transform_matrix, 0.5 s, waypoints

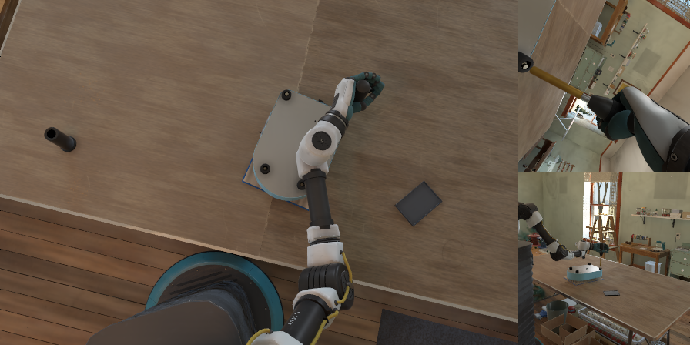R 491 -625 254, 0 -98 -21, 100 0 -1, 0, tips 16 43 122, 21 49 125, 5 45 122, -13 47 121, -27 60 109. Base. Camera 191 -241 1259, 18 -6 -98, -28 -96 0
matrix: -0.006 1.000 -0.005 0.491 0.208 -0.003 -0.978 -0.625 -0.978 -0.007 -0.208 0.254; gripper: 0.000; thumb: 0.016 0.043 0.122; index: 0.021 0.049 0.125; middle: 0.005 0.045 0.122; ring: -0.013 0.047 0.121; little: -0.027 0.060 0.109
base: 0.000 0.000 0.000

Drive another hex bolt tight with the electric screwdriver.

matrix: 0.005 1.000 -0.003 0.477 0.207 -0.004 -0.978 -0.642 -0.978 0.004 -0.207 0.235; thumb: 0.024 0.061 0.114; index: 0.018 0.025 0.112; middle: 0.004 0.042 0.121; little: -0.026 0.060 0.109
